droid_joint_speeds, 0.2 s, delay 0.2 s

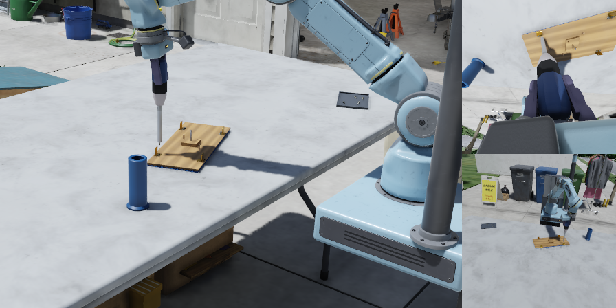R joints -17 47 0 62 -31 98 -35, 643 177 205, -16 -7 -99, 38 -93 0, 33. Torso joints 460. Base. Camera -467 1405 680, 55 -75 -37, -80 -60 4

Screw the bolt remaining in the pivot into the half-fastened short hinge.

[-0.01, 0.01, 0.01, 0.06, 0.04, -0.10, 0.05, 1.00, 0.000, 0.000, 0.000, 0.00]
